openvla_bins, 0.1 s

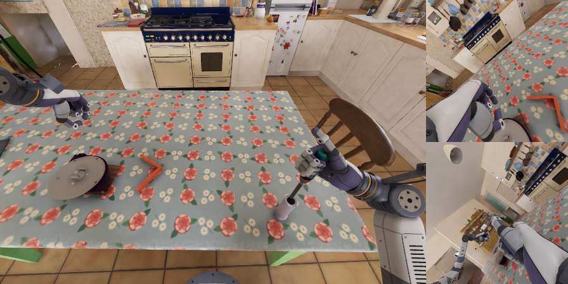R 185 48 355, -96 9 -27, -23 -79 57, 0, tips 67 94 80, 22 38 66, 5 36 63, -11 33 61, -27 33 63. L -390 -57 493, -1 69 73, 0 73 -69, 4, tips 17 -33 106, 18 -61 108, 6 -43 74, -10 -40 66, -21 -39 59. Base. Camera 1371, 0 -68 -73

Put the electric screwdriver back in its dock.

129 131 128 129 128 128 0 128 128 128 128 128 128 128 128 128 128 128 128 128 128 128 128 128 128 128 128 128 11 128 128 128 128 128 128 128 128 128 128 128 128 128 128 128 128 128 128
